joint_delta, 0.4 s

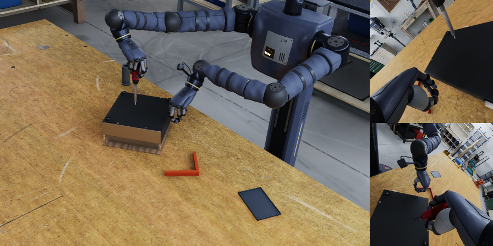R joints 87 35 -59 42 101 -107 -83, 624 -310 300, 0 -6 -100, -11 99 -6, 22, tips 15 28 124, 23 65 125, 7 66 125, -10 43 56, -22 42 51. L joints 72 -6 -85 79 35 -86 80, 541 -154 131, 0 1 -100, -100 6 0, 14, tips 15 -30 124, 24 -59 126, 6 -60 126, -10 -43 56, -22 -42 51. Torso joints 677. Base. Camera 1729 898 1152, -64 -54 -55, -68 73 6

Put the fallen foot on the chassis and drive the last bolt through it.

R498502500505500502501485t501519495i499490497m500492497r500500500l500500500 L556515500422602647307486t500490497i499505498m500505497r500500500l500500500 T502 B500500500
